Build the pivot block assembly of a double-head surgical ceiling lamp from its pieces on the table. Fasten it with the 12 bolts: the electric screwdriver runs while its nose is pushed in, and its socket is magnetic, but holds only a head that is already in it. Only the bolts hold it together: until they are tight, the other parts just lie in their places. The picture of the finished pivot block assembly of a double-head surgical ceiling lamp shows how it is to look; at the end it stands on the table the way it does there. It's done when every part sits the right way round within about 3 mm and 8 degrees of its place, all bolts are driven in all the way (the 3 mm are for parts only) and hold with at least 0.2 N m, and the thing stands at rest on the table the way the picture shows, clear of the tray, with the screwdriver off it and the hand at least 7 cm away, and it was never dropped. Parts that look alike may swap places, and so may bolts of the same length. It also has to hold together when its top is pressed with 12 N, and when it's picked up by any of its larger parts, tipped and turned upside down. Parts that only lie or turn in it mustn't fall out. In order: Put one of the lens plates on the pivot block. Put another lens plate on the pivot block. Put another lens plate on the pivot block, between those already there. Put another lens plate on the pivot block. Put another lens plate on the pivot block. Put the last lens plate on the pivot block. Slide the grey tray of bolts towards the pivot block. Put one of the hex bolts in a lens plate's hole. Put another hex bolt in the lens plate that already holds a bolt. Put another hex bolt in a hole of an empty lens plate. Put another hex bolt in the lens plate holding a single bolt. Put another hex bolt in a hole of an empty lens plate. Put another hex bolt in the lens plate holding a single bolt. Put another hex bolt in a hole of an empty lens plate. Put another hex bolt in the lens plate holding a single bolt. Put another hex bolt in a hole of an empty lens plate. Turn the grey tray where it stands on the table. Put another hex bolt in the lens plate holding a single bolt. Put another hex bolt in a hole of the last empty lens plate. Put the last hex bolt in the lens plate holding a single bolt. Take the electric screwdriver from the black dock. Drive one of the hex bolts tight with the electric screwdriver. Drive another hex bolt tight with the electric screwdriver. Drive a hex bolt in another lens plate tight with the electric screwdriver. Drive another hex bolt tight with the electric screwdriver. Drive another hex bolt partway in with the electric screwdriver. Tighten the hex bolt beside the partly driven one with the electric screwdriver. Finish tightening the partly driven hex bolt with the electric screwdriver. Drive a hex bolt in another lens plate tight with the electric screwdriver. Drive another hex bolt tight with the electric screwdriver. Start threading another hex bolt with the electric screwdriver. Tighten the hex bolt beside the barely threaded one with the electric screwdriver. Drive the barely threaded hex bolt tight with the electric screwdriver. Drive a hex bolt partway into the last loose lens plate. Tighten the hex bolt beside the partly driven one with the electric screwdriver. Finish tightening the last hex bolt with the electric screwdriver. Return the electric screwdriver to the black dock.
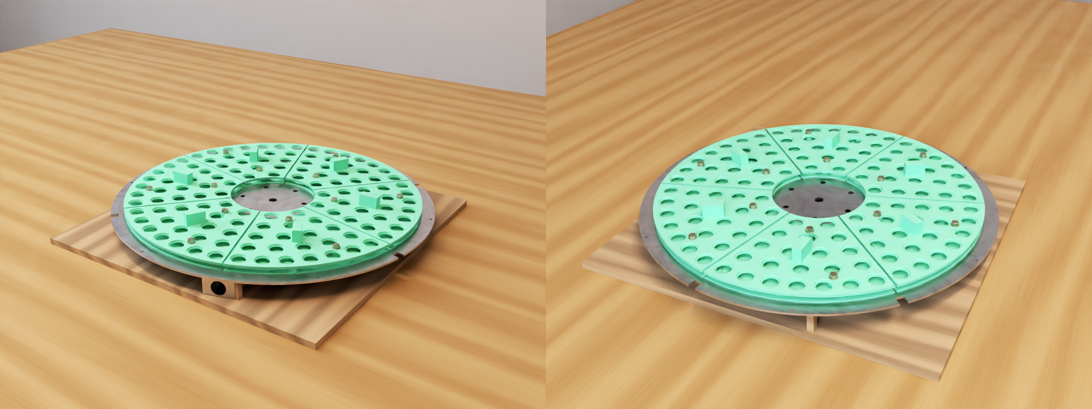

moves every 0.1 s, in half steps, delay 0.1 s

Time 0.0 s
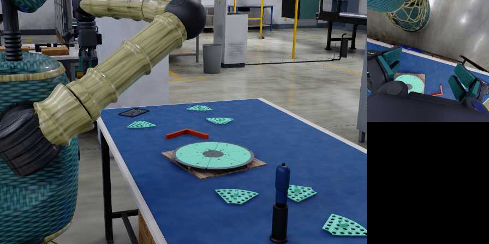C516 R417573665500600500471500596112e500521579

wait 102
R499500502
R500502507502500501500
R501504510506498501500
R501506514509498501500e500498496
R502506520509498501500
R502506524511496502500e499496497
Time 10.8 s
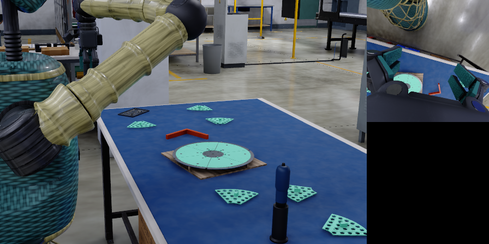C516 R417574668499600504470496595112e501522579

R504510530512496503500
R504510533515496502500e501496494
R504508537518494501500e502494492
R505508540520492502500e502496492
R506508545522490501500e505498491
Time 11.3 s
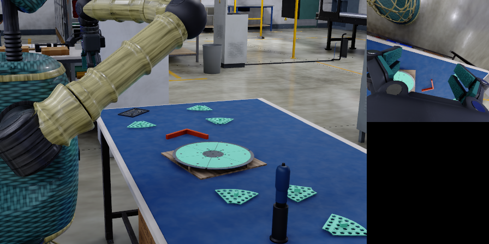C516 R418576677497598517465483592112e501521578

R507506548525490501500e505498491
R508504551527488502500e504496489
R508504553528486500500e504496489
R510500554531486499500e504498489
R510498554532484497500e507496488
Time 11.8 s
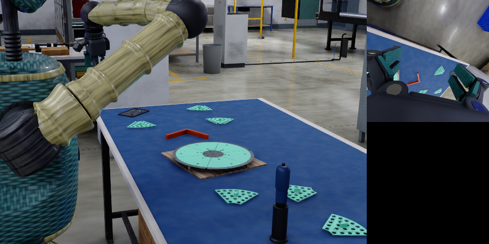C516 R420578690493592539456463581112e501520576

R510494554534482497500e507496488
R510492554535480495500e505496487
R508490553535476495500e505498487
R506486550536474493500e505496487
R505484544537474491500e505496487
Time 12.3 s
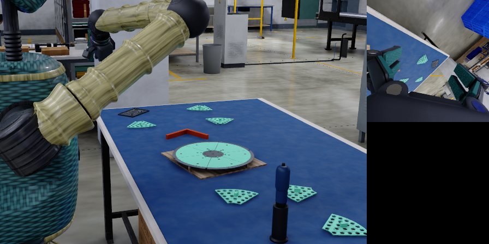C516 R422576705487577563440443557112e503519574

R500484539538472490500e506496485
R499482534538468490500e506496485
R497480529538466487500e506496485
R493480519539466485500e506496485
R489482512539464485500e506498485
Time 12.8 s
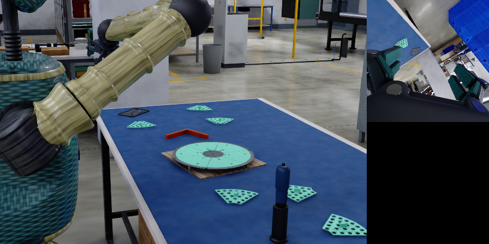C516 R422572715473554580423438516112e504518571

R487484502537460484500e506498485
R485488494537460484500e507498483
R482492483537458484500
R481498473533456482500
R484500463533456482500
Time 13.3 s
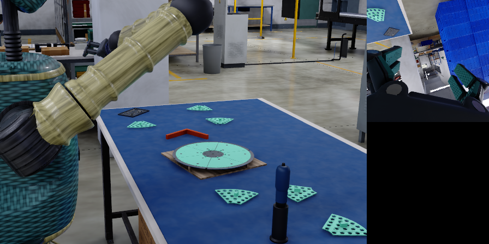C516 R418569713449532580418454466112e505517567

R492502454532456484500
R508506447527456485500
R532506440519460488500e507486465
R558506439510466490500e516492452
R591504442498476492500e520492442
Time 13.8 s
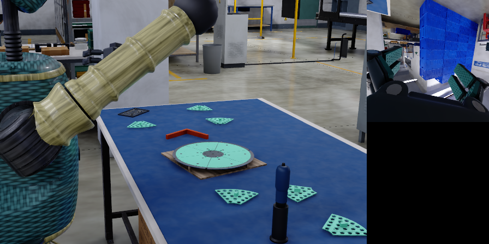C516 R421570700425523562434477429112e509516558

R616504447486486492500e517488434
R630504450479496492500e517490431
R639506451473504491500e515492430
R644508451468510491500e513492429
R646512448467516490500e510494430
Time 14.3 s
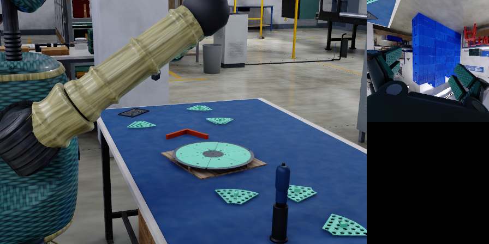C516 R454572685423538552437470429112e514515539

R646512443467520490500e508494431
R649514438464524491500e507496432
R652516433462526490500e506498434
R655520428462530490500e504500438
R658520423462534490500e504500438
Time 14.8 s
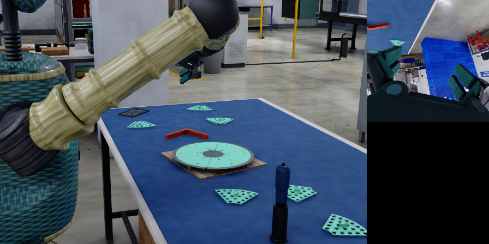C516 R493576668438560551422457455112e517515520

R659520416462538490500e502502441
R660520410464540491500e500502444
R662520404463542492500e500504447
R661518397465546493500e501504450
R655520391465548493500e500506452
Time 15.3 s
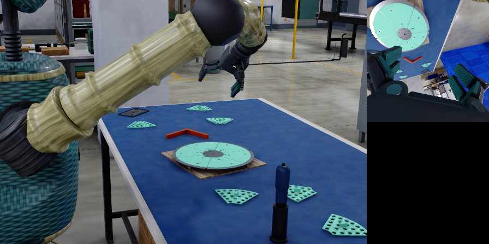C516 R536582643460580545411455501112e518518505

R648518387467548493500e497508457
R641516383469548494500e498506460
R635514379469550494500e497506461
R625512376471550495500e498506464
R613510376472548496500e497508466
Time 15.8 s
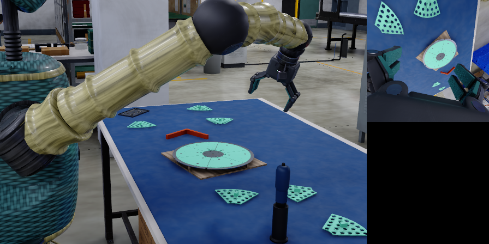C516 R574588612481593533421466551112e518521493

R603508377475546495500e496506470
R592508380475544495500e497506473
R578506388477540496500e498506476
R571504393480538495500e498506476
R561502402482536494500e497506477
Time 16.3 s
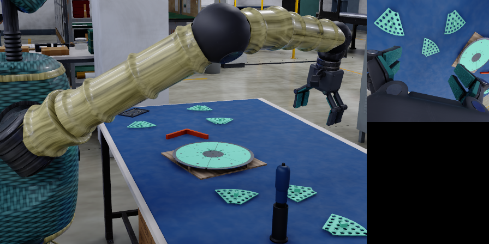C516 R599590579493598517448483583112e517523485

R550502409484532495500
R542500420486528496500e497504485
R535498432488524497500
R529500443490520497500e500506488
R522500455492516498500
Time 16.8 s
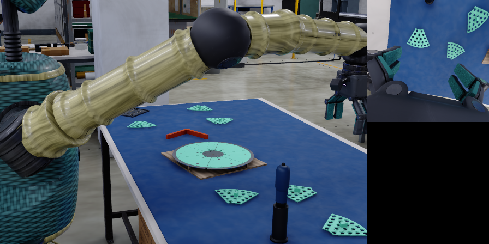C516 R611591557499600505471495596112e517525481

R514500464494512499500
R509498477495508497500e501500494
R503498490497504498500
hold
hold
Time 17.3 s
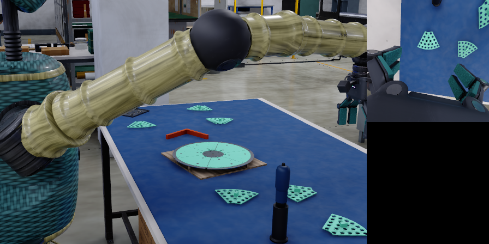C516 R614591549500600501479500598112e517525479

hold
hold
hold
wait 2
R499502502
R500510500
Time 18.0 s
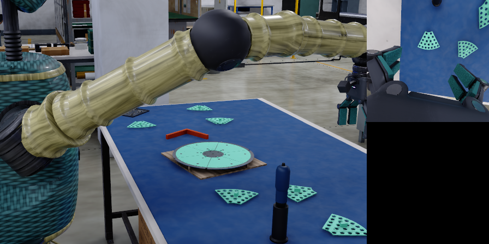C516 R614591550500600500479500598112e517525479

R500522500500500500490
R500536500
R499552502500500500468
R499568502e513526494
R499582502500500500471
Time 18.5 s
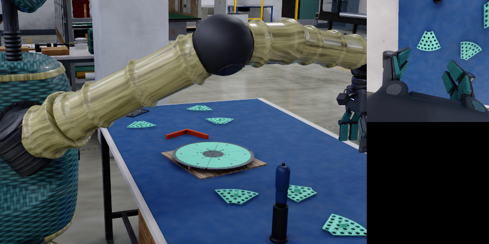C516 R614603550500600500479500598080e519529479

R501594503
R498598503500500500472e518538497
R496594502
R497586501501500498485
R498572499e511532497
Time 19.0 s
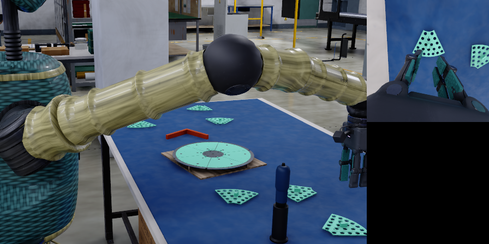C516 R614628550500600500479500598023e523538478

R498562499
R500548500
R500536500
R498524499
R500514500
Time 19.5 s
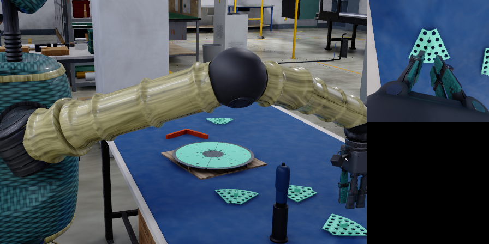C516 R614641550500600500479500598025e525543479

R499510502
R499508502
R499504502
R500502500
hold
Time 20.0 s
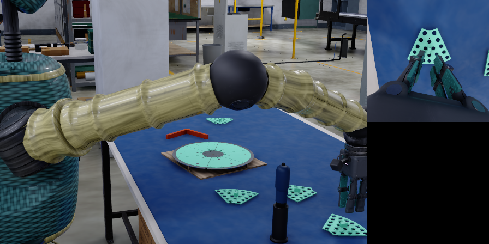C516 R614643550500600501479500598025e526544479

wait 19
R497500501
R497504501
R498510499500502500500
R498518499e506514497
R498524499
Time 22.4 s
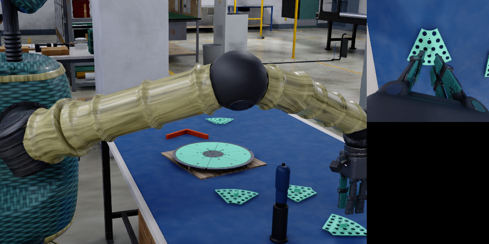C516 R614645550500600501480500598025e526545479

R498526499500502500500
R498524499
R498522499500502500500
R498520499
R500516500
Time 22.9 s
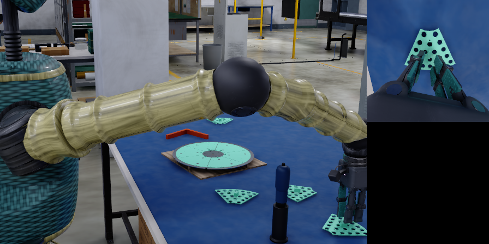C516 R614652549500600500481500598025e527548479

R499512502
R499508502
hold
R500500500
R500498500500500500476
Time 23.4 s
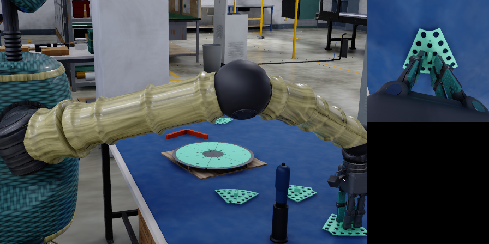C516 R614654549500600501481499598025e528549480

hold
hold
hold
hold
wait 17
R499492502
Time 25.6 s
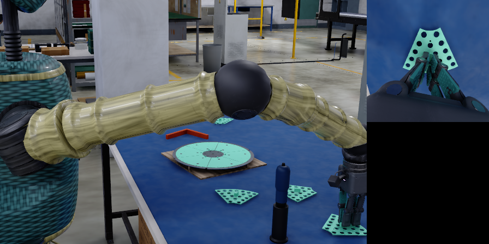C516 R614654549500600501481499598007e528549480

R499482502
R499468502
R499460502e494488494
R496454507
R493450517
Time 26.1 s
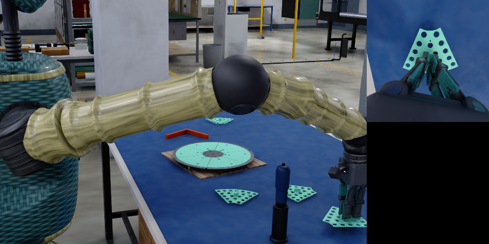C516 R614646550500600501481499598007e526545479

R486448531499498502500
R479452544499496502500
R474462557500496500500e500480521
R469472570500496500500
R466486582500494500500
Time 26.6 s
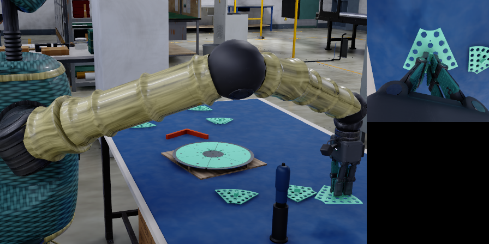C516 R608635562500600500479500598007e525538484

R465490593502494501500e506490550
R460492597502494501500
R458494593500494500500e507492552
R459492594500494500500
R458494596502494501500
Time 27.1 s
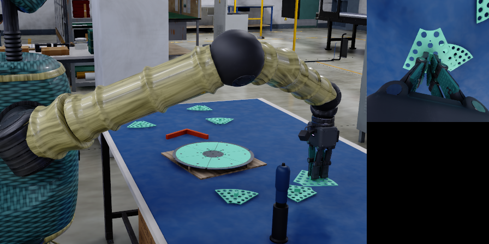C516 R597633588500600501473499596007e527535499

R459494594502494501500e503494559
R459494594500494500500
R459494594500494500500e503498562
R458494596500494500500
R459496594502494501500
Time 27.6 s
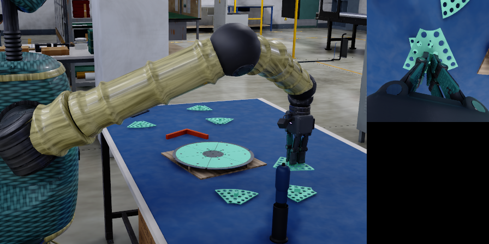C516 R586631613499600500467499595007e527534517

R459494594502494501500e496502567
R458494593501494498500
R457496595501494498500e494504570
R456494597500494500500
R457496595500494500500e490510573
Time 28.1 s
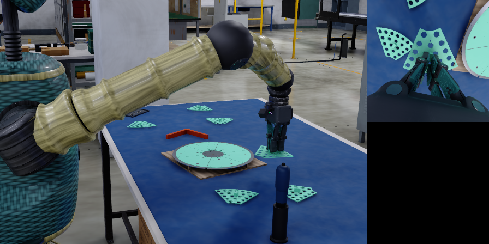C516 R575630639499600501462499593007e525534537

R459496594502492501500
R459496594502492501500
R459494594500494500500e484512576
R458494596501494498500
R461494595501494498500
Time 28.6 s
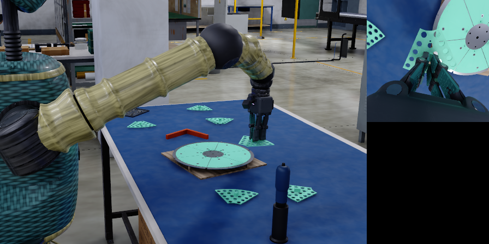C516 R564629665498600501456499590007e521538558

R460494593500494500500e477522577
R459494594502494501500
R461496591503494499500
R465500581501496498500e470526568
R469502570501496498500
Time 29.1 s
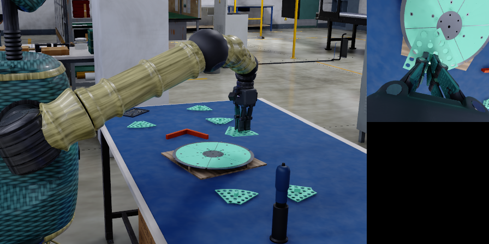C516 R554628689498600501452499588007e514544579

R475504555
R479506544502496501500
R485512530
R492516518
R496514507
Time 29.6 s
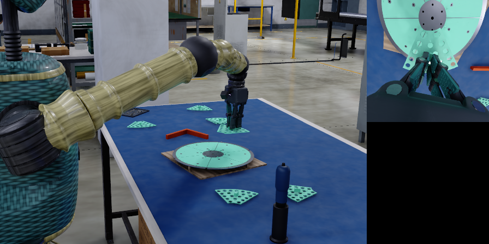C516 R549630700498600501450498586007e509549589

R497512501
R500510500
R500508500
R498506499
hold
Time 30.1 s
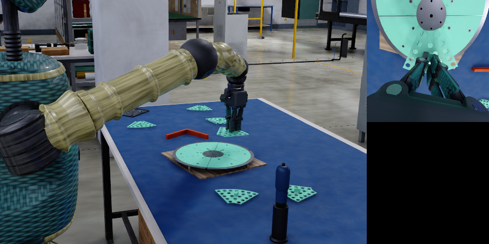C516 R548633700498600501450498586007e509550589

hold
hold
R500500500
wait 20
R500502500
R500508500
R499518502
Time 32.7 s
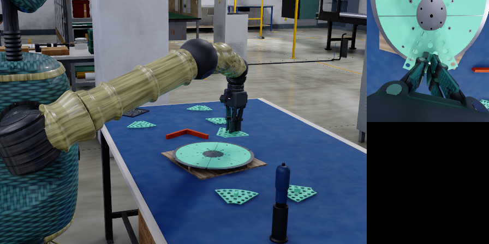C516 R549634700498600501450498586007e509551589

R497530505499502497500e503518506
R496538507
R497538505
R498534503
R499526502
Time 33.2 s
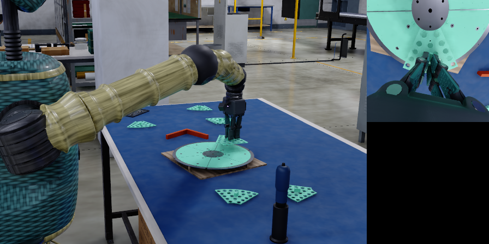C516 R548643702499600501450499587007e510556591

R499516502
R497508501
R498504499
hold
R500500500
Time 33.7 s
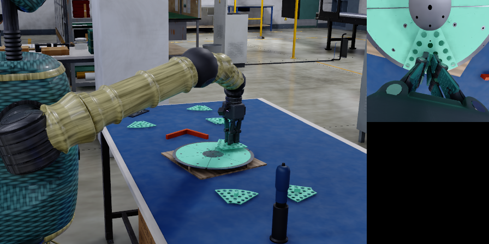C516 R548646702499600501450499587007e510557591

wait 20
R500502500
R497506501
R497506501
R500506500
R501504498
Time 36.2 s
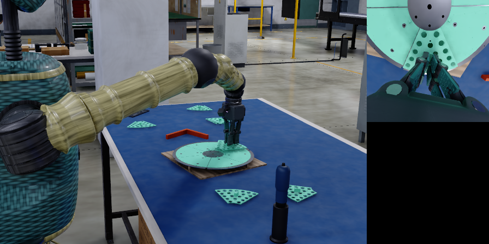C516 R547647702499600501450499587007e510558592

R500504500
hold
hold
R498500499
hold
